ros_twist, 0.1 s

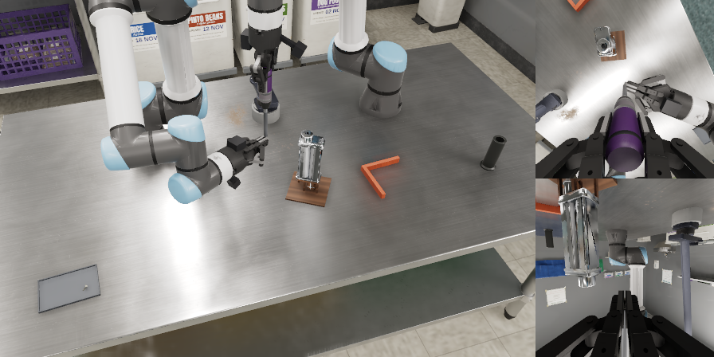R 374 -118 216, -57 80 -18, -82 -57 1, 2. L 361 -98 403, 0 0 -100, 81 -59 0, 32. Camera 1279 -348 1043, -67 19 -72, 27 96 -1

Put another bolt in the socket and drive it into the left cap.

right_twist: {linear: {x: 0.000, y: 0.000, z: 0.000}, angular: {x: 0.00, y: 0.00, z: 0.00}}
right_gripper: {position: 0.017}
left_twist: {linear: {x: 0.000, y: 0.000, z: 0.000}, angular: {x: 0.00, y: 0.00, z: 0.00}}
left_gripper: {position: 0.022}
